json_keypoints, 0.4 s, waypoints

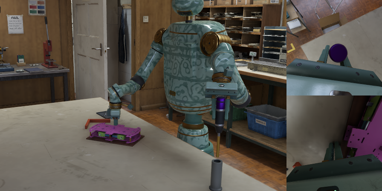R 442 -110 12, 0 0 -100, 47 88 0, 6. L 389 659 279, 35 41 -84, 77 -64 0, 32. Base. Camera 1194 1558 626, -47 -85 -23, -88 48 1
{"right": {"points": [441.7, -110.2, 132.1, 435.6, -121.9, 12.1, 447.9, -98.9, 12.1]}, "left": {"points": [347.3, 609.1, 380.3, 409.1, 642.2, 279.5, 369.4, 675.4, 279.4]}, "base": [0.0, 0.0, 0.000]}

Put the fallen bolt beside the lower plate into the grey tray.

{"right": {"points": [442.2, -111.0, 150.2, 436.5, -121.4, 30.2, 447.7, -100.6, 30.2]}, "left": {"points": [346.8, 608.4, 381.0, 396.7, 651.9, 280.4, 381.3, 664.7, 280.3]}, "base": [0.0, 0.1, 0.000]}
